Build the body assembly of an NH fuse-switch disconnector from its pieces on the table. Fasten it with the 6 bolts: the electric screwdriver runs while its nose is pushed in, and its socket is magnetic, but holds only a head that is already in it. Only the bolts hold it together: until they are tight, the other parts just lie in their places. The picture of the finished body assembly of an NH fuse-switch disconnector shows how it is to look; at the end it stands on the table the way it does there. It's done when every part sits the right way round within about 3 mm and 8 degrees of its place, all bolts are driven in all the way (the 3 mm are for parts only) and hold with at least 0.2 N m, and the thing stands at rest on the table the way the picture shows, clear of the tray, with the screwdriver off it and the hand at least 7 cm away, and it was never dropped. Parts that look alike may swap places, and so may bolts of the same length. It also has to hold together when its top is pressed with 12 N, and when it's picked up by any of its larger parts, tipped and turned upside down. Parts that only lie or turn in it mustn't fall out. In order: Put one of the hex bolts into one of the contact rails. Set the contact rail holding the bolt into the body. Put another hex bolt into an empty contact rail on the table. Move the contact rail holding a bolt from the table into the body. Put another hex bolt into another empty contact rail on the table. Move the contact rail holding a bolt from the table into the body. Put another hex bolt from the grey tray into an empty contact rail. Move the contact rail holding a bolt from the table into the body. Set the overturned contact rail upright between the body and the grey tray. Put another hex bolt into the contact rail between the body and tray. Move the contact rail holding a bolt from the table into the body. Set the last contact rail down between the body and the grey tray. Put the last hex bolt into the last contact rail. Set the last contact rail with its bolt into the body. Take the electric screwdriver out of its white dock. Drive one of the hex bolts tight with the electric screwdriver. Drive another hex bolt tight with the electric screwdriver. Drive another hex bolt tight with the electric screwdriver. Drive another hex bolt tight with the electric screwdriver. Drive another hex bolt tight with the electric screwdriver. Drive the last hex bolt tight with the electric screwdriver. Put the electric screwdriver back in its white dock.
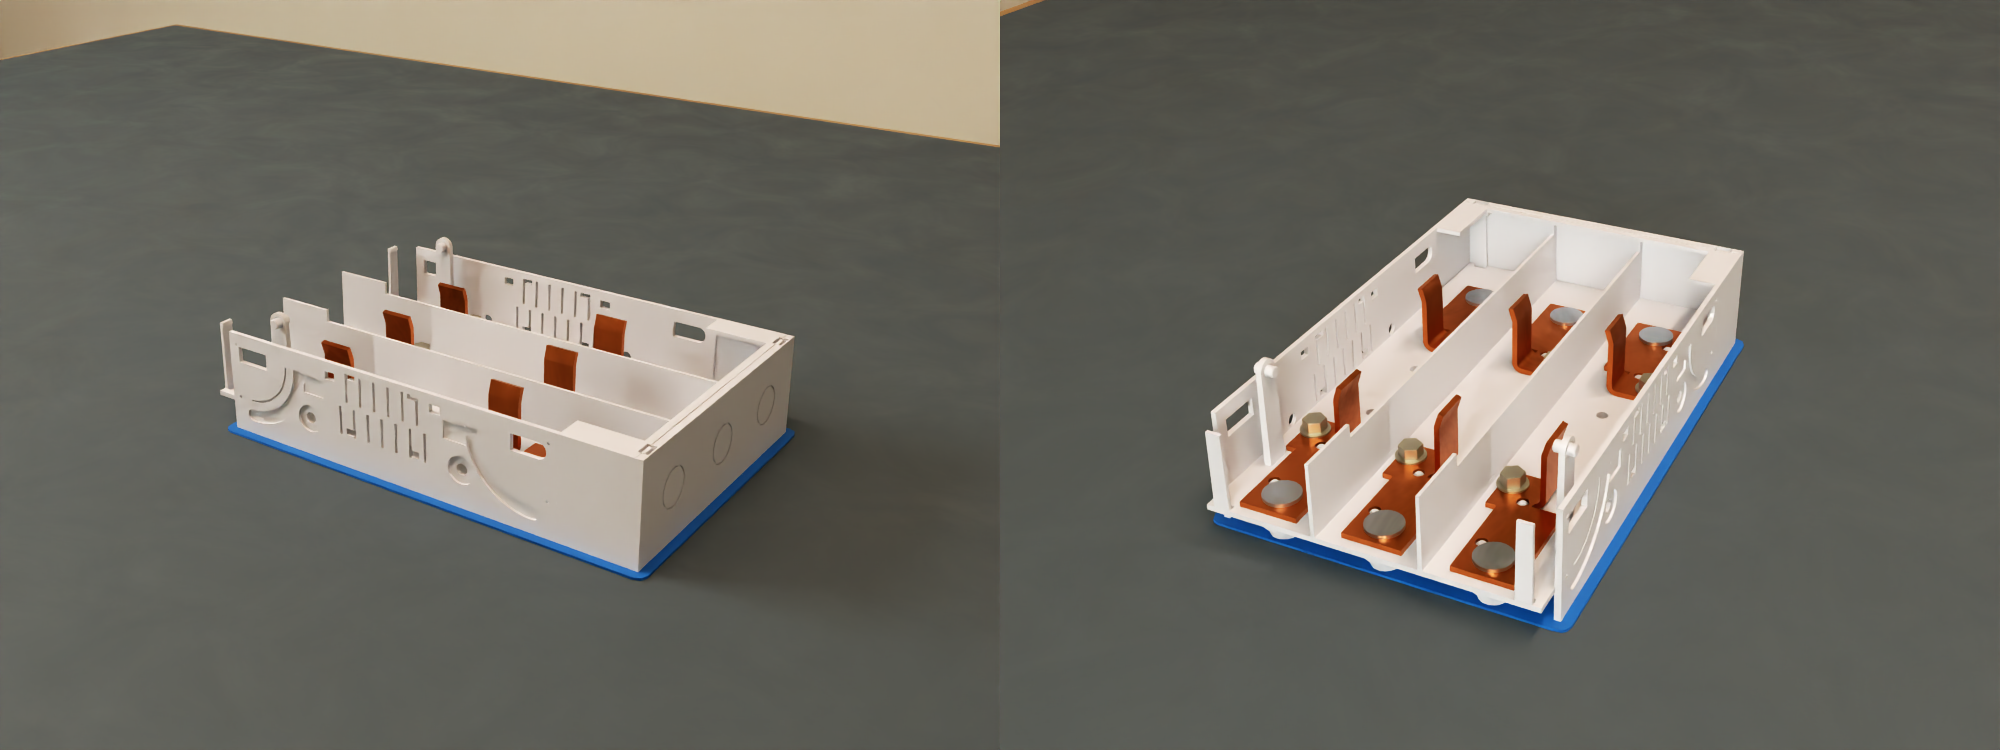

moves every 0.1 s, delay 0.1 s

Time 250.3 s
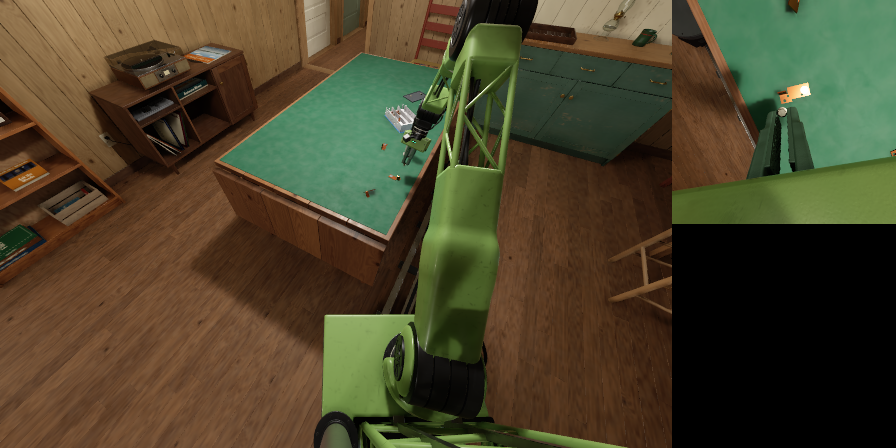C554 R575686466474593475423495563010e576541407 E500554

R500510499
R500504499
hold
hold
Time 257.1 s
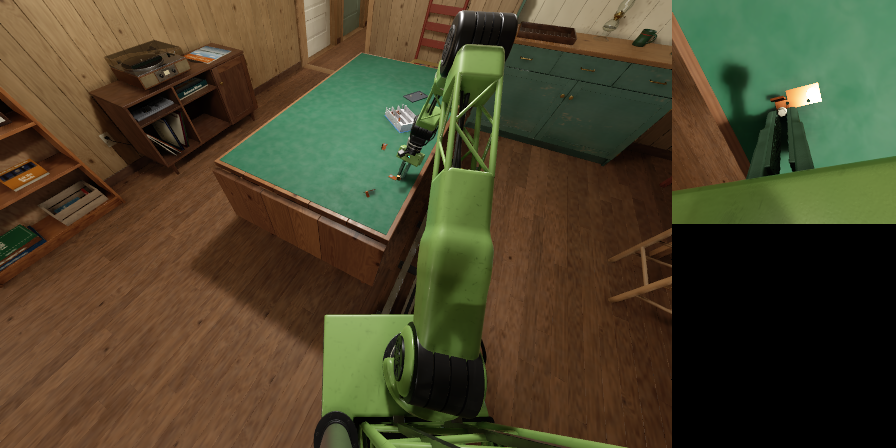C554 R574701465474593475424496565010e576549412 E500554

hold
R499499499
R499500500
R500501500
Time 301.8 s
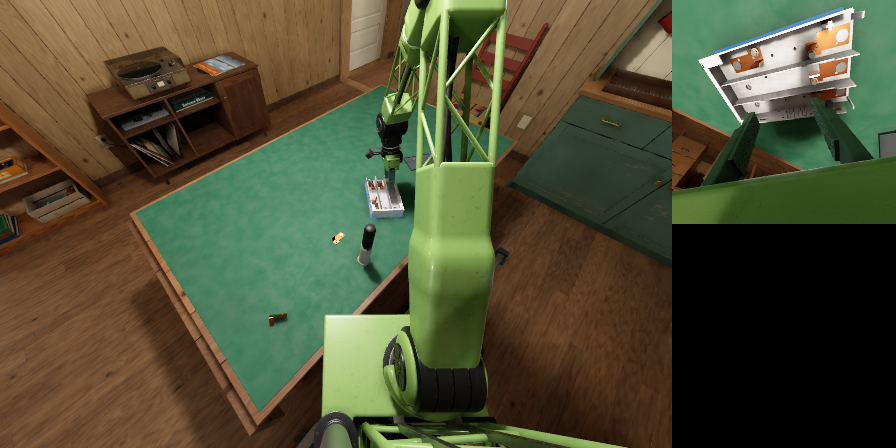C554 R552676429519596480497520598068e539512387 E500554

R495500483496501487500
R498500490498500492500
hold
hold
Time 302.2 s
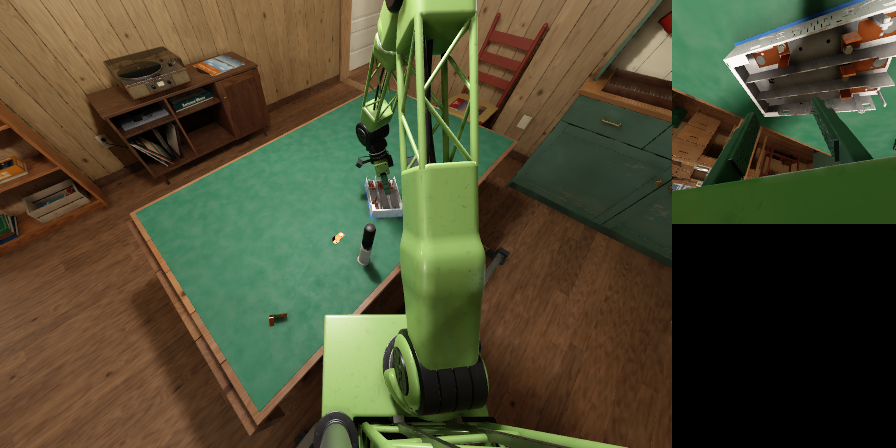C554 R550675422535591476502525597069e532513388 E500554

hold
hold
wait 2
B500500501
B501499505
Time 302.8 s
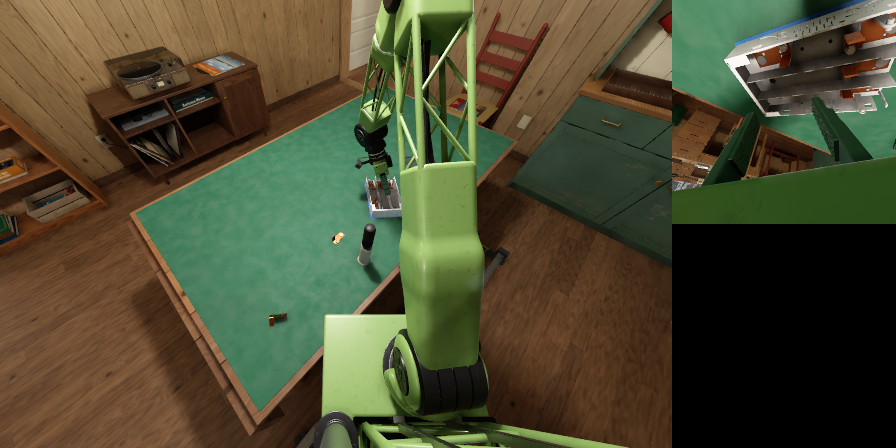C554 R550675422535591475502526597069e532513388 E500554

B503497512
B505495518
B506494524
B507492530
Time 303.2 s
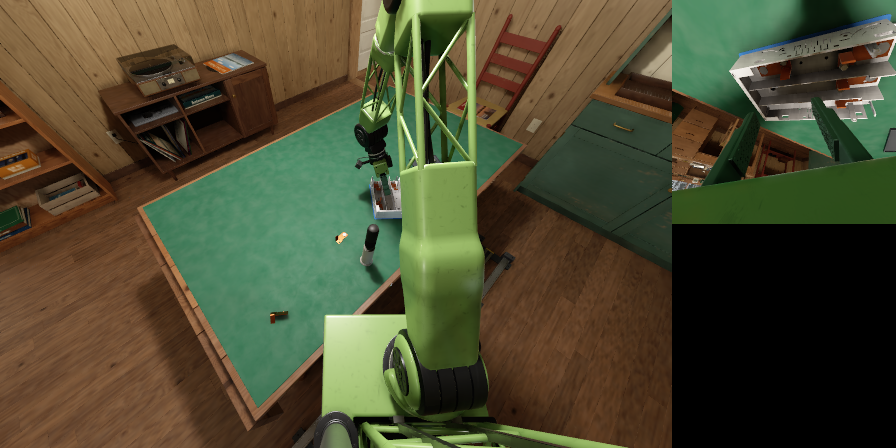C554 R550675422535591475502526597069e532513388 E500554

B509490535
B511488540
B511486546
B512483551
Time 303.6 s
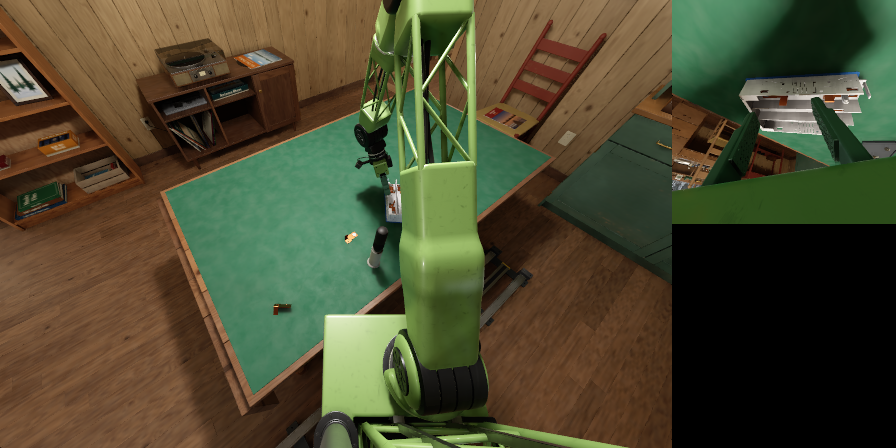C554 R550675422535591475502526597069e532514388 E500554

B513481556
R500500500 B514478560
B514475564
B514472568
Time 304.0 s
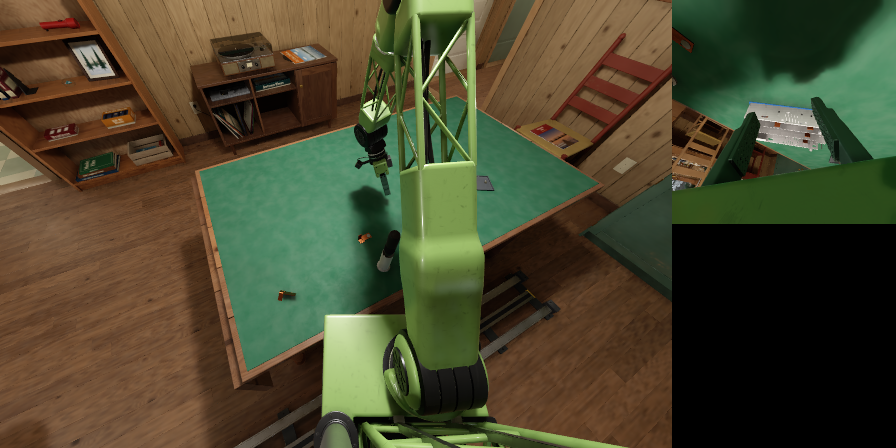C554 R550675422535591475502526597069e532513388 E500554

B514469571
B513466574
B511463576
B510461578
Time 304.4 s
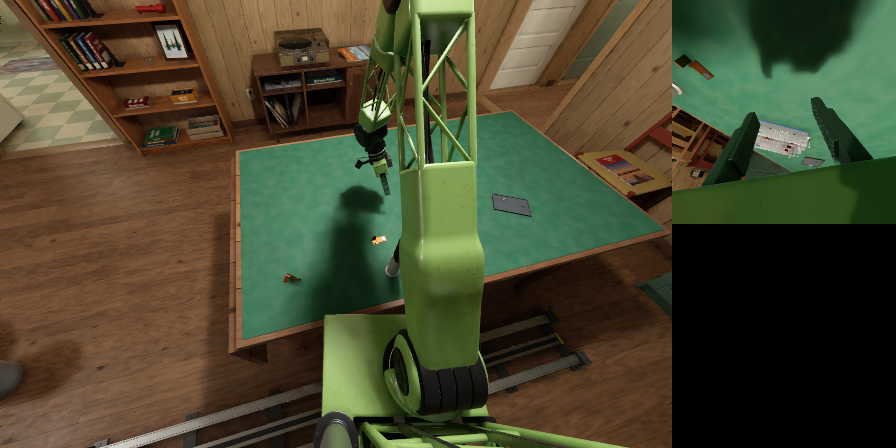C554 R550675422535590475502526597069e532513388 E500554

B508459580
B505458582
B503457583
B500457583
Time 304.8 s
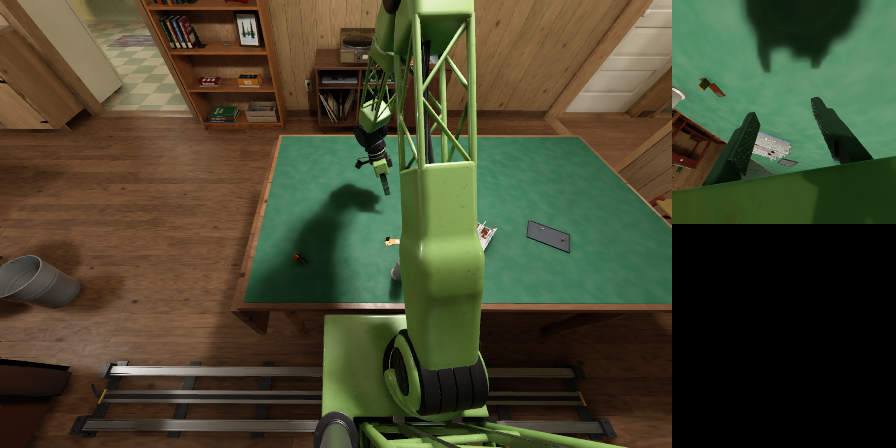C554 R550675422535590475502526597069e532513388 E500554

B496457583
B494457582
B492459581
B489461580
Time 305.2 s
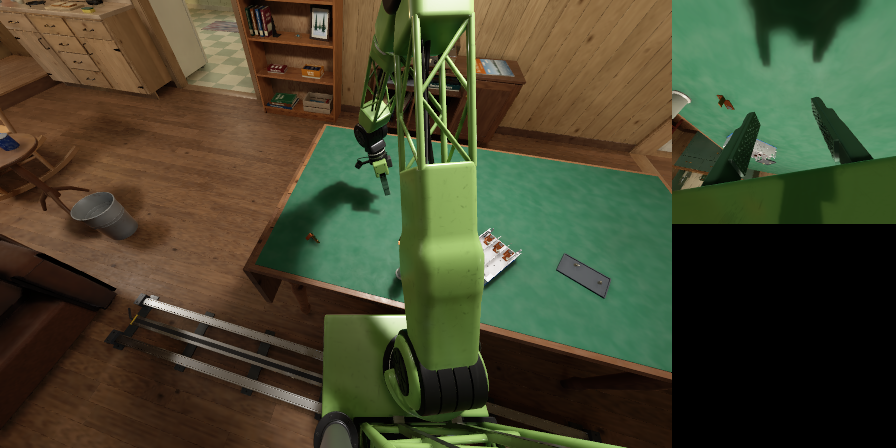C554 R550676422535590475502526597069e532514388 E500554

B488463578
B486466576
B484469573
B484471570
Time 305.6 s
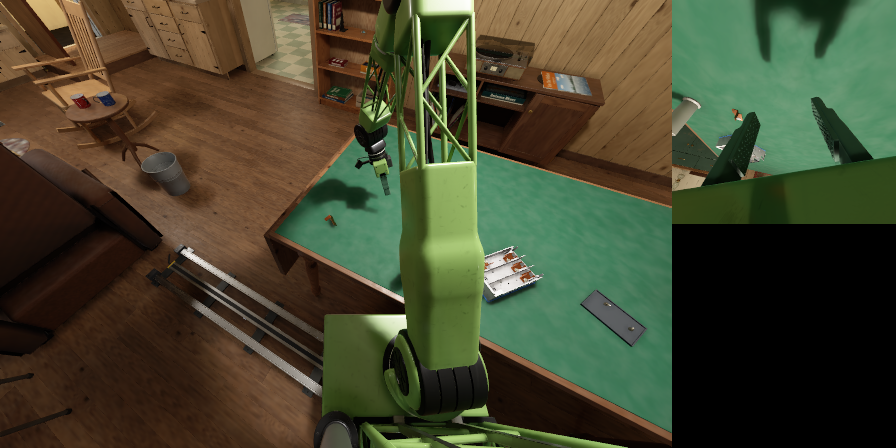C554 R550675422535590475502526597069e533513388 E500554

B484474566
B484478562
B485481558
B486484554
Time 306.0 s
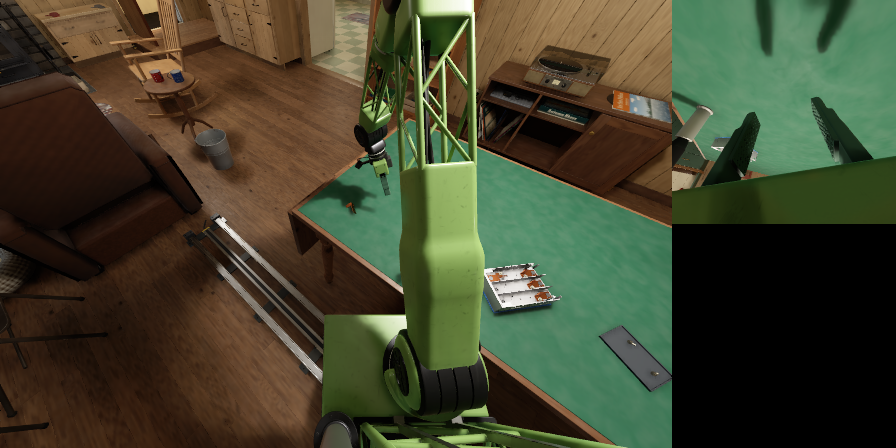C554 R550675422535590475502526597069e532513388 E500554

B487486549
B488488544
B489491539
B491492533
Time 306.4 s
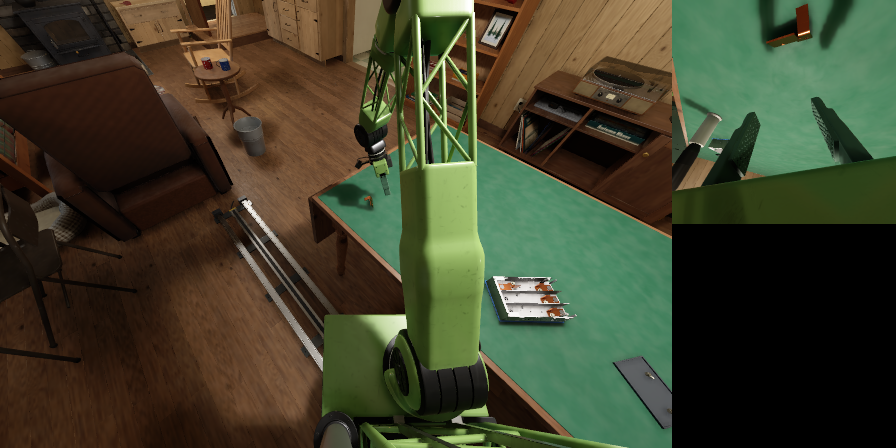C554 R550675422535590476502526597069e532513388 E500554

B492494527
B494496521
B496496516
B497498510
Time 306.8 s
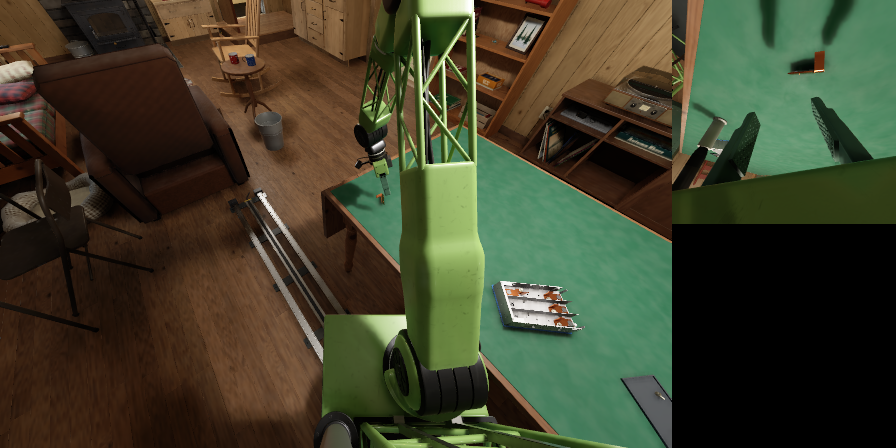C554 R550675422535591475502526597069e532513388 E500554

hold
hold
hold
hold
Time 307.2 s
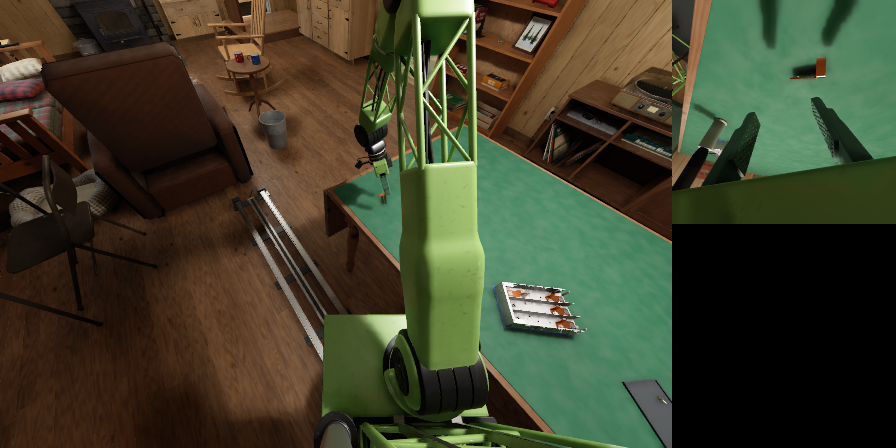C554 R550675422535591475502526597069e532513388 E500554

hold
hold
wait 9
R500500501500500498500
R501500502500500495500
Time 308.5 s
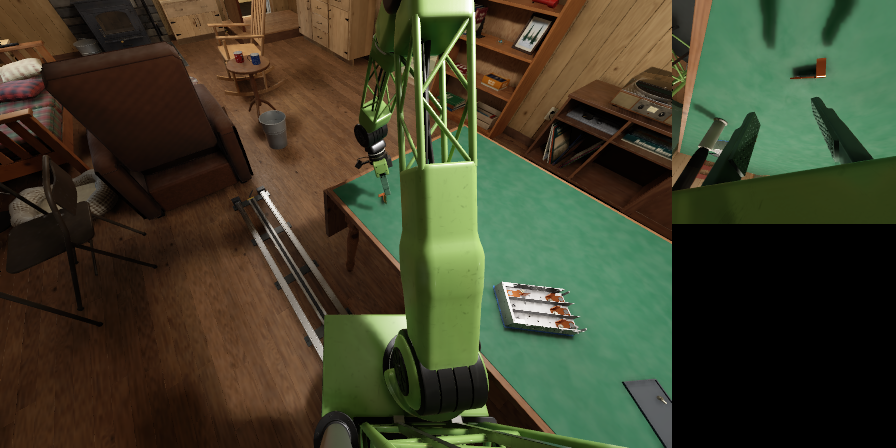C554 R550675422536590476502525597069e532514388 E500554

R502500503501500490500
R502499505502500484500
R502498508505498479500
R503499511509496476500
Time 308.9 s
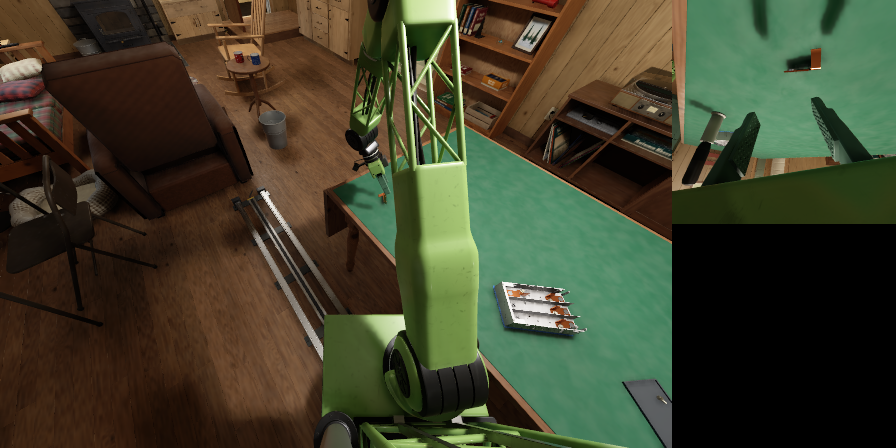C554 R551675425555581479507521598069e523518391 E500554

R502508511512495478500
R501519510514495482500
R501522508511495487500
R501518505507496492500
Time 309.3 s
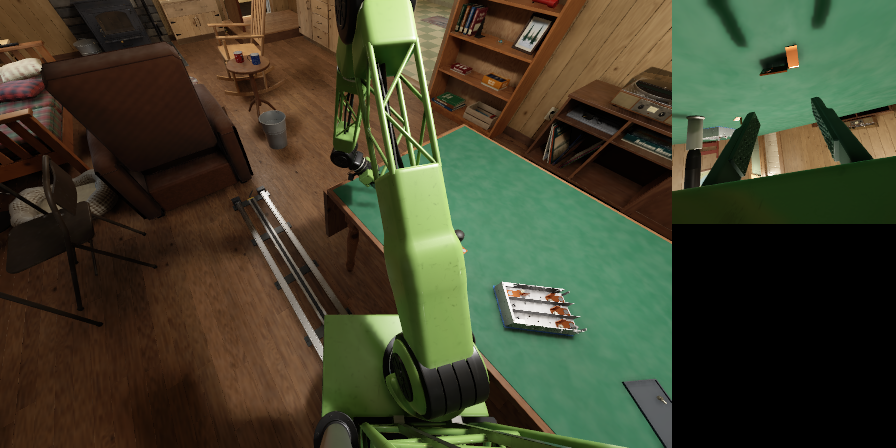C554 R552681429576565497503501600069e512529398 E500554

R500511502504498496500
R500504501502499499500
hold
hold
